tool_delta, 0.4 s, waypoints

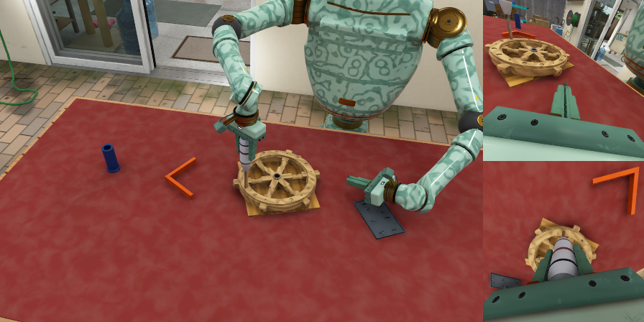R 6 794 894, 0 100 0, -73 0 68, 37. L 343 930 909, -74 27 62, 65 0 76, 2. Base. Camera 985, -1 68 73, 100 1 0

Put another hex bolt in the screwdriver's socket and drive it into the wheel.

R501501504500500500490 L499500500500500500499 B500500500
